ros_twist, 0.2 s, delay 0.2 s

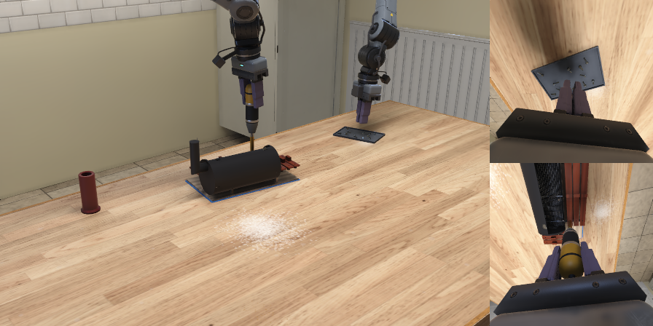R 287 -208 214, 0 12 -99, -100 0 0, 36. L 276 276 58, -1 -11 -99, 97 -24 2, 8. Base. Camera 1437 -1178 647, -72 59 -38, 64 77 -1

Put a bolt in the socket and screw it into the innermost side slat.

right_twist: {linear: {x: 0.000, y: 0.000, z: 0.000}, angular: {x: 0.00, y: 0.00, z: 0.00}}
right_gripper: {position: 0.000}
left_twist: {linear: {x: 0.004, y: 0.006, z: -0.019}, angular: {x: -0.21, y: 0.00, z: 1.00}}
left_gripper: {position: 0.009}
cmd_vel: {linear: {x: 0.000, y: 0.000}, angular: {z: 0.00}}
